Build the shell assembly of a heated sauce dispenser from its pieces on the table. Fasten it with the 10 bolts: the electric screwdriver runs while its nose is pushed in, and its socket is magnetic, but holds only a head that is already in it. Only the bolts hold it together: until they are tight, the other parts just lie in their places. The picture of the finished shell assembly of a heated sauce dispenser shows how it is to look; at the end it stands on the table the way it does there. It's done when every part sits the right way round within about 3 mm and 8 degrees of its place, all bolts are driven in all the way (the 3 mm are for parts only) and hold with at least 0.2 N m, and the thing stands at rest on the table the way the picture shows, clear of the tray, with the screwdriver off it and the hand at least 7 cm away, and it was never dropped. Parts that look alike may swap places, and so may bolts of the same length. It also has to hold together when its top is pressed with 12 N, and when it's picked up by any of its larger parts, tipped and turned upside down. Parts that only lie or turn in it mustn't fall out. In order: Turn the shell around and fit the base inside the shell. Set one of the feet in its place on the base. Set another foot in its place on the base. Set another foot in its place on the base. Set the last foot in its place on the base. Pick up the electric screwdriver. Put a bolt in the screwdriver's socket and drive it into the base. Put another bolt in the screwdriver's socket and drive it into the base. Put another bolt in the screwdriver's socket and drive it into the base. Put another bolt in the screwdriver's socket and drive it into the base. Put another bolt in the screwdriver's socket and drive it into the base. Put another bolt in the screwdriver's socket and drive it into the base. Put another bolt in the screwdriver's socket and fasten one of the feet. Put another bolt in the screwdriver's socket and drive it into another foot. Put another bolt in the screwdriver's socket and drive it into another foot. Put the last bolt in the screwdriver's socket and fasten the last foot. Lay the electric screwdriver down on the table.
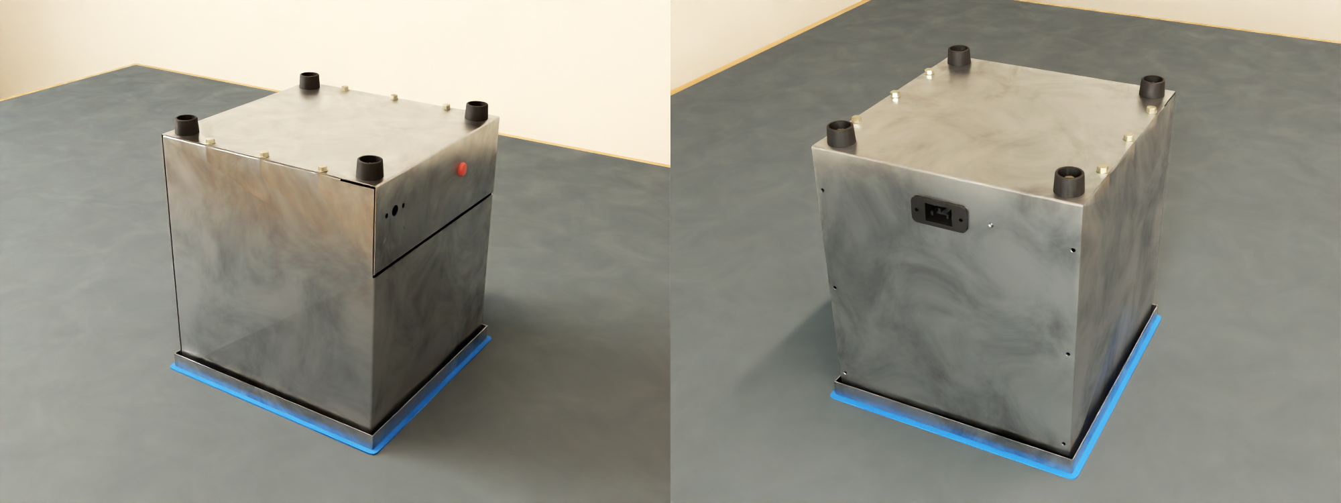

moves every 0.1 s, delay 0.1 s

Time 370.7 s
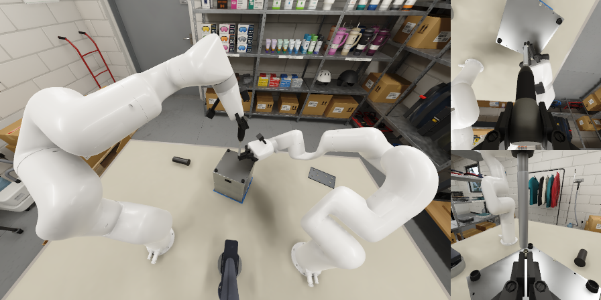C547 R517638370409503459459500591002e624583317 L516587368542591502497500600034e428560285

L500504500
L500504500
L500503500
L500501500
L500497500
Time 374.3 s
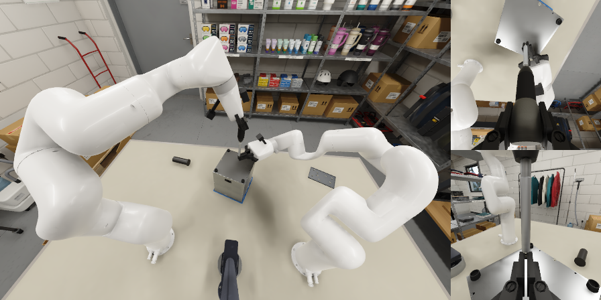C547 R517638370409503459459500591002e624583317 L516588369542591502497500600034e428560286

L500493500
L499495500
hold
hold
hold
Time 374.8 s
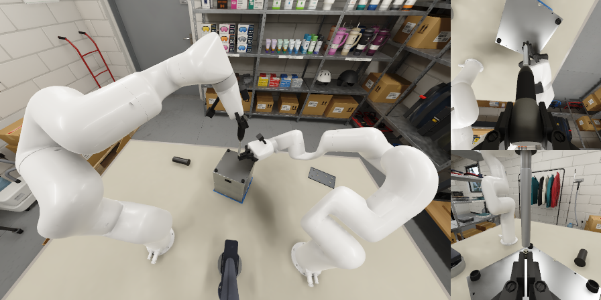C547 R517638370409503459459500591002e624583317 L516586369542591502497500600034e428560286

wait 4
L500501500
L501504500
L500506499
L500507499
L500506500
L500508500
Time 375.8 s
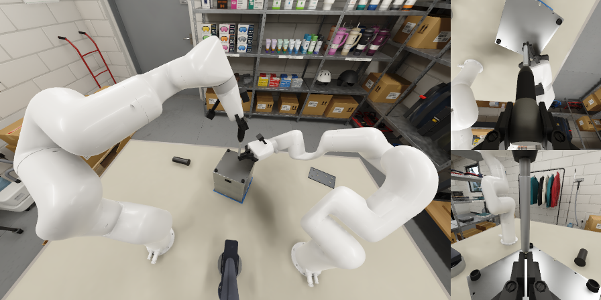C547 R517638370409503460459500591002e624583317 L516588369543590502497499600034e428560285

hold
hold
hold
hold
L500502501
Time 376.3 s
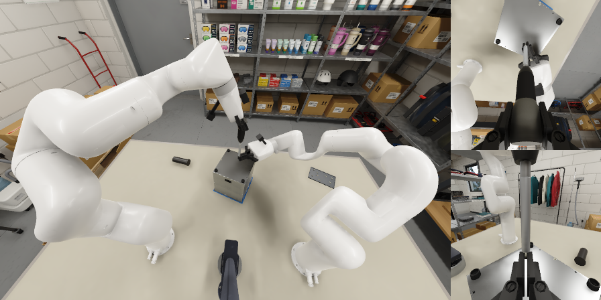C547 R517639370409504459459500591002e623583317 L516589369543590502497499600034e427560285

L500500501
hold
L500500500
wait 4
L500501500
hold
hold
R500500500500500500514 L500500500
R500500500500500500510 L500498500
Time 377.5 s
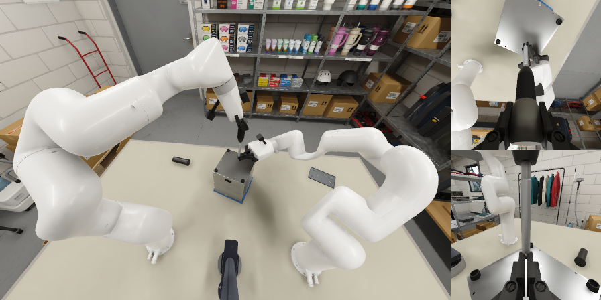C547 R517638370409504459459500591002e624583317 L516588369543590502497500600034e427560285

L500497500
hold
hold
L500498500
R502500501
R506499503
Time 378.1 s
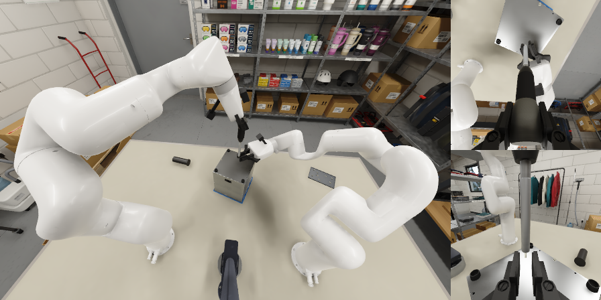C547 R517638370409504459459500591016e624583317 L516588369542591502497500600034e428560286

R513499506 L501500499
R522498510 L505502497
R531498513501500499500 L511507494
R540498516503500497500 L519513490
R542498516504500494493 L524518487
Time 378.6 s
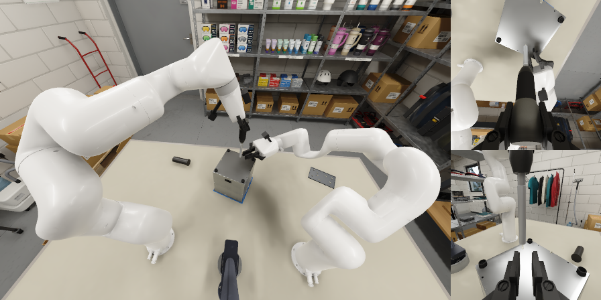C547 R526637374408504460460500592016e626583316 L518589368543590502497500600034e428560286

R543500516507500491500 L526519485
R542503514509499488500 L523518487
R542507512511499486500 L517515491
R541511510512499485500 L510510494
R542513508512499484500
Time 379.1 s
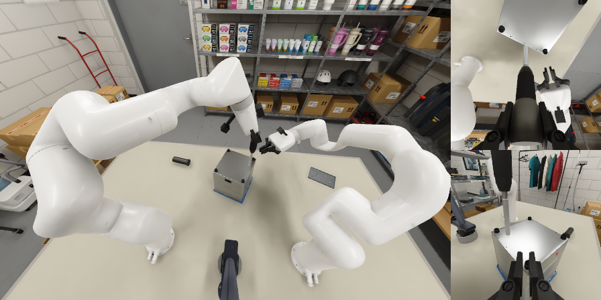C547 R548638381411525462459494591008e626580310 L530599361542591502497500600034e429560286

R540516504512498484500
R540518502512498484500
R539520501511498484500
R540521501511498483500 L500499500
R538520501511498484500
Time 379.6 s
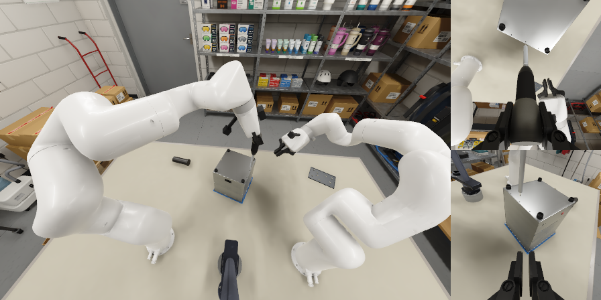C547 R569647384423556469455487588008e621574304 L531600361542591502497500600034e429560286

R539519501511498484500
R539520501511497483500
R538520501511497483500
R539520501510497483500
R539519502510497483500
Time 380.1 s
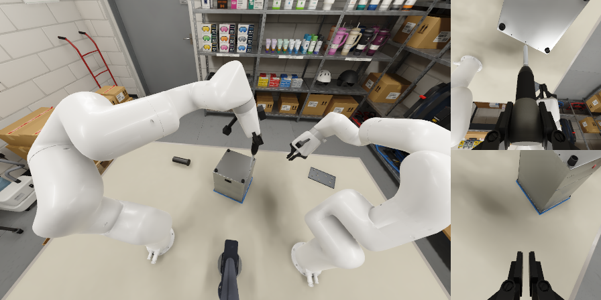C547 R589658385444580479447484583008e615568298 L531600361542591502497500600034e429560286

R538519502510496483500
R539520502510496483500
R540520501510496483500
R540519501510496482500
R540519501509497482500
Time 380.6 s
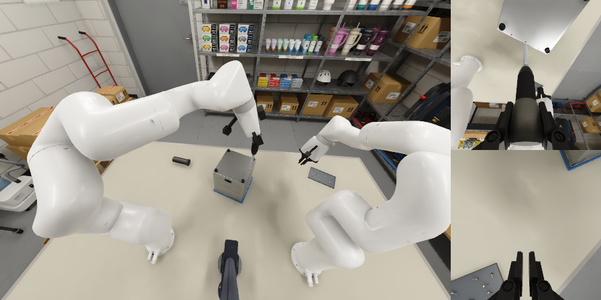C547 R609668386470595492437487577008e608565295 L531600361542591502497500600034e429560286

R539521501509497482500
R537522502508497482500
R534524502507496484500
R530527502506497487500
R524530500505498491500
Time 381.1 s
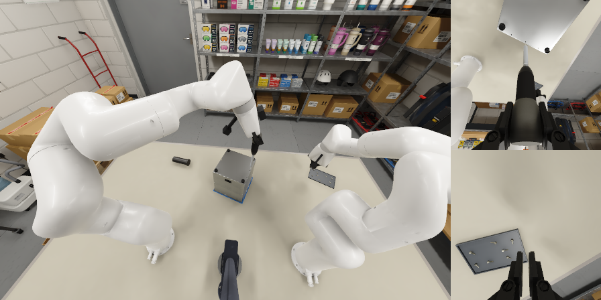C547 R630678387500600505430497571008e608565295 L531600361542591502497500600034e429560286

R515527500503499494500
R508521500
R503515501
R501507501
hold
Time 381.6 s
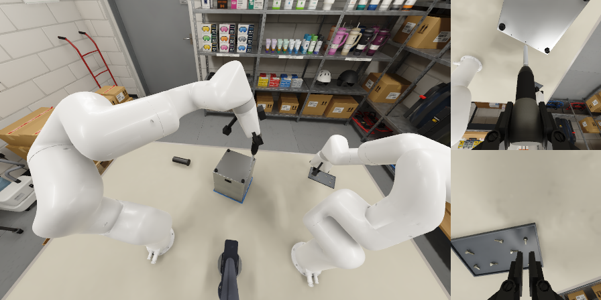C547 R638690387509599509428500570008e615569299 L531600361542591502497500600034e429560286

hold
hold
R500500500
hold
hold
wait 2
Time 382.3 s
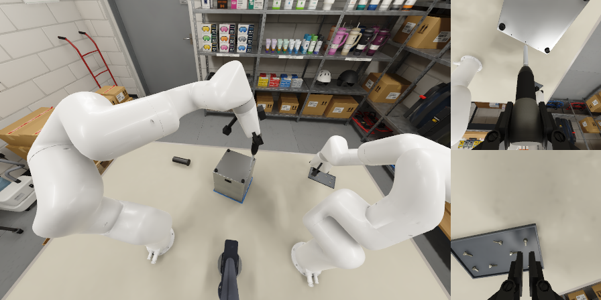C547 R638691387510599510428500570008e615569300 L531600361542591502497500600034e429560286

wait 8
R500501500 L500501500
R500503500 L500503500
R500507500 L499506500
R500509500 L499507500
R500510499 L499507500
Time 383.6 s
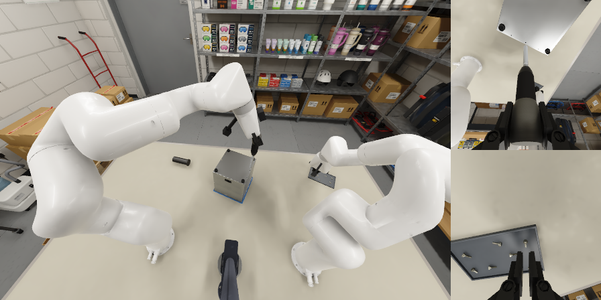C547 R638692387510599510428500570008e616569300 L531601361542591502497500600034e429560286

R501508500 L499506500
R500507500 L500503500
R500505500 L500503500
R501503500
R500502500 L499501500
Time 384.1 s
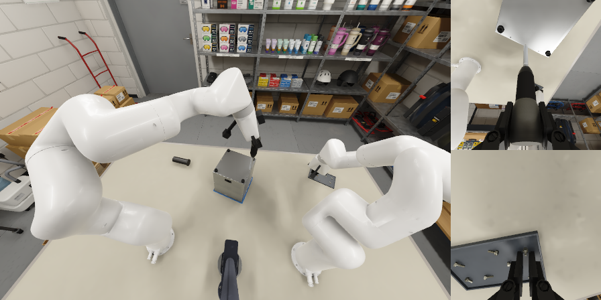C547 R638696387510599510428500570008e618571302 L530604361542591502497500600034e429560285

R500502500
L500500499
hold
L502499500
L501499501
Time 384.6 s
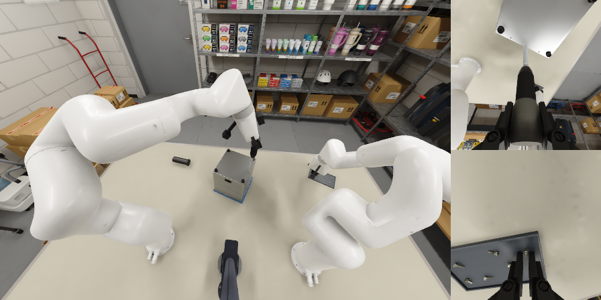C547 R638696387509599510428500570008e618571302 L530605361543590502497500600034e428560285

L500499502
hold
L499499500
L499500499
hold
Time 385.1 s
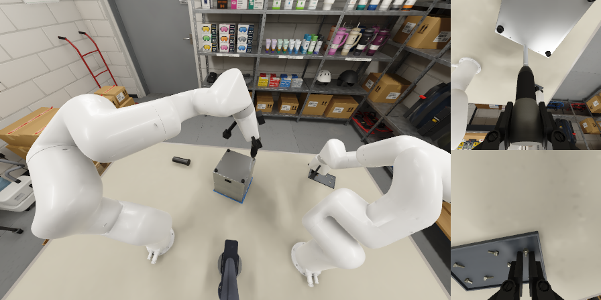C547 R638696387509599509428500570008e618571302 L531605361542591502497500600034e429560285

L500500500
hold
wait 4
R500502500500500500495 L500500500
L500501500
L500502500
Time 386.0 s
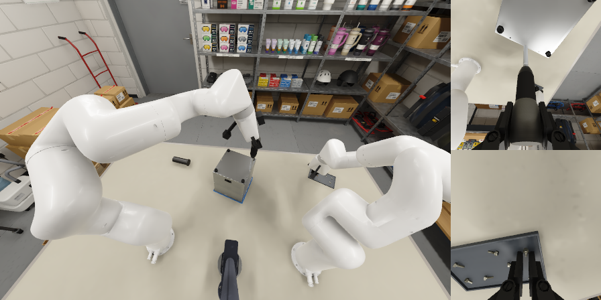C547 R638696387509599509428500570006e618571302 L531605361542591502497500600034e429560285

R501502499500500500494 L500503499
L499502499
L499501500
hold
L499500500
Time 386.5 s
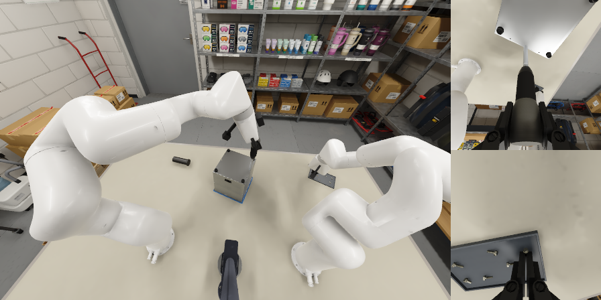C547 R638697387509599510428500570001e618571302 L530606361543590502497499600034e428560285

R500501499500500499506 L500499499
R500499499
R500495499500500500500 L502500500
R500491499 L502500501
R500487500 L501499501499500500500
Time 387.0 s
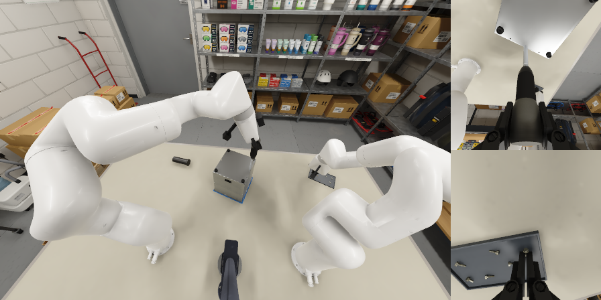C547 R638695387510599510428500570002e617571302 L531606361542591502497499600034e428560285

R500488499 L499499501
R500488501
R500491500 L498499500
R500494500 L499499499
L500500499
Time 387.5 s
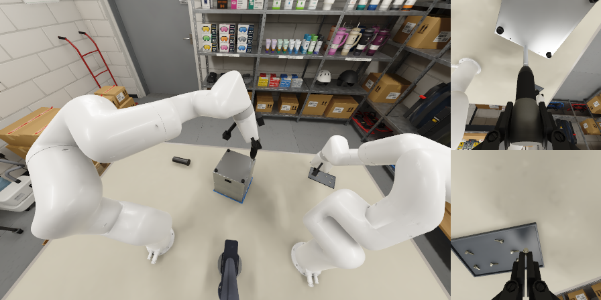C547 R638690387510599510428500570002e614568299 L530606361543590501497500600034e429560285

hold
hold
hold
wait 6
R500496500 L500501500
R499490500499500502500 L500502500
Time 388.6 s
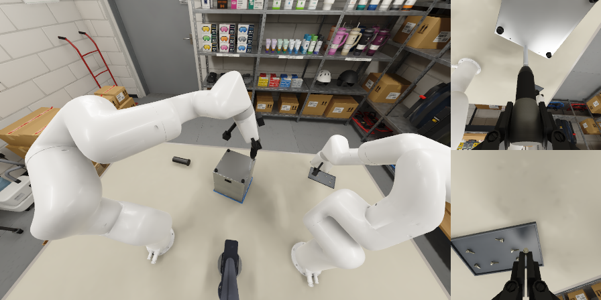C547 R638689387509599510428500570002e614568299 L531606361542591502497500600034e429560285

R496482501498501505500 L500503500
R492475500496502508500e496496490 L500505499
R485469501495503512500 L500506499
R479469501493503515500 L500506499
R472471502492504518500
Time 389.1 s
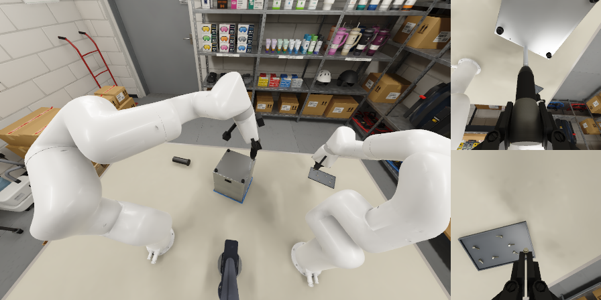C547 R633678387497600504431495572002e612566295 L531607361542591502497499600034e429560285

R467471502491504519500 L500506500
R464475501490504519500
R463477502490503519500
R462479502489503519500
R462479502489504519500
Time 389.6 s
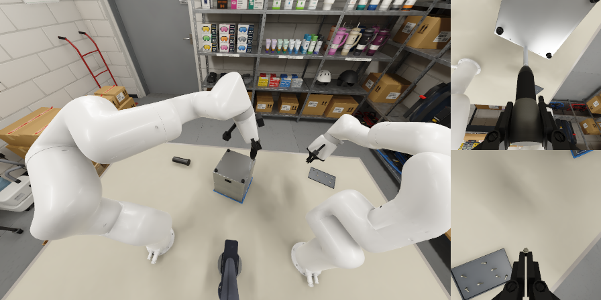C547 R616664388466593490439486578002e614567296 L531607361542591502497500600034e429560285

R462479501489503518500
R462479501489503518500
R461478502488503518500
R461479503488503519500 L500506499
R460478503488502518500
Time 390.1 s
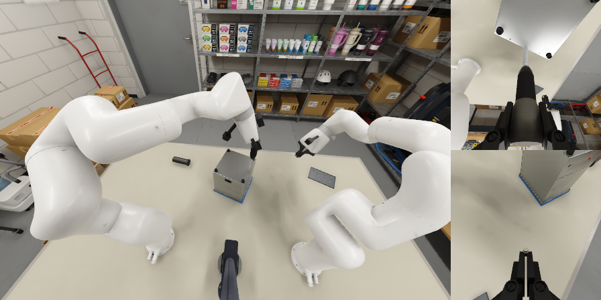C547 R596653388438575477449484585002e621572301 L531607361542591502497500600034e429560285

R462479502488502518500
R461478502487502518500
R463479502487502517500
R461479501487501517500
R461479500488501517500
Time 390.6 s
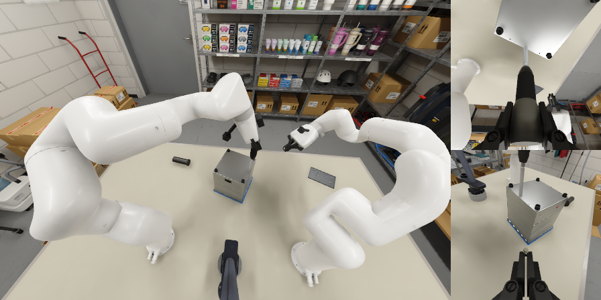C547 R576642389419547466456489589002e627580309 L530607361542591502497499600034e428560285

R462484498487501517500
R461487495487501517500 L500506500
R463492492488501516500
R468495492490501514500e508512506
R475498492492500511500
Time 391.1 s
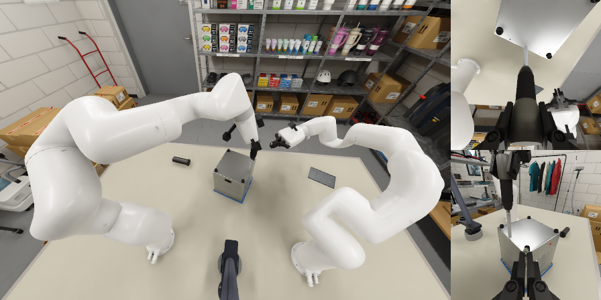C547 R557635387409514460459497591002e630586315 L531608361542591502497500600034e429560285

R484499494494500507500
R493499498
L500506500
R500500500
R500500500500500500500
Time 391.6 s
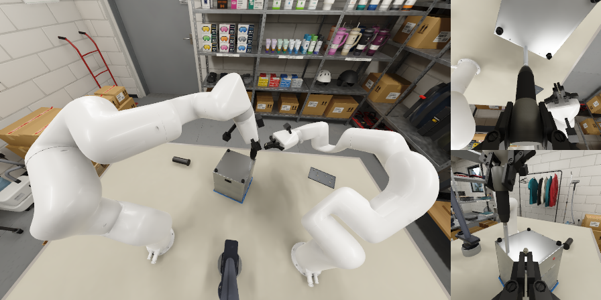C547 R551634385409504459459500591002e632589316 L531608361542591502497500600034e429560285

hold
R500500500
hold
hold
hold
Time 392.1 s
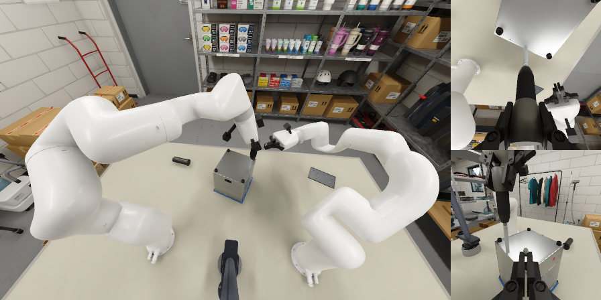C547 R551634385409504459459500591002e632589316 L531608361542591502497500600034e429560285

L500506500
hold
hold
hold
hold
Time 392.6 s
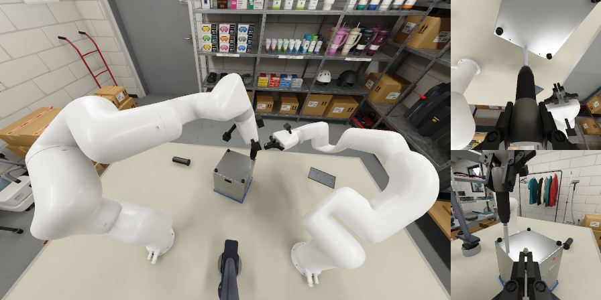C547 R551634385409504459459500591002e632589316 L531608361542591502497500600034e429560285

hold
hold
hold
L500505499
hold
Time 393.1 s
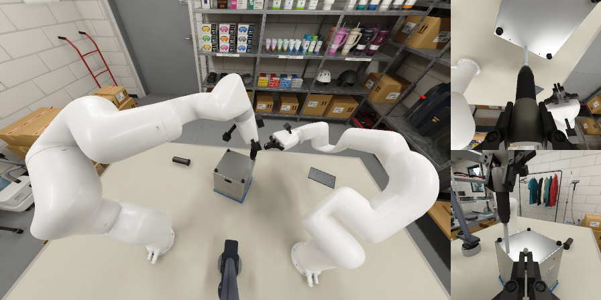C547 R551634385409504459459500591002e632589316 L531608361542591502497500600034e429560285

hold
hold
hold
hold
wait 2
R495501498 L500504500
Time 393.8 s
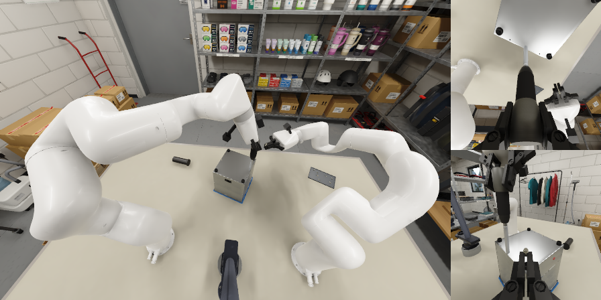C547 R551634385409504459459500591002e632589316 L531608361542591502497500600034e429560285

R489502495 L500503500
R478502490 L500501500
R469503487 L500498499
R461504483 L499493500
R457505480 L498487501
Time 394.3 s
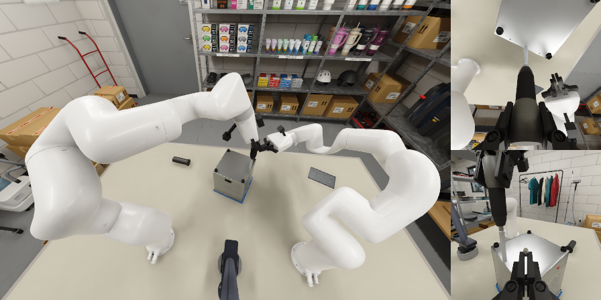C547 R541635381409503459459500591002e630587316 L531607361542591502497500600034e429560285

R455505480 L494476503
R458505482 L490469506
R467505486 L483467510
R475503488 L479464513
R482501492 L475466516
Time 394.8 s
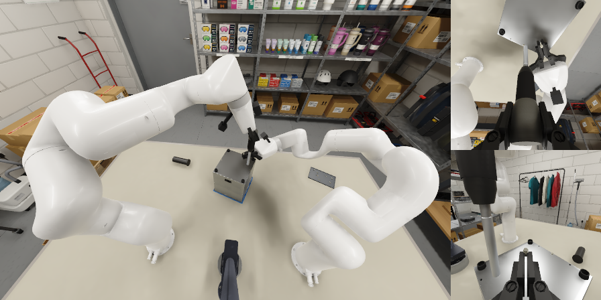C547 R521638372409503459459500591002e625584317 L525595363542591501497500600034e428560285

R490501496 L477472514
R496501498 L482481510
R498500498 L488486508
L495494503
hold
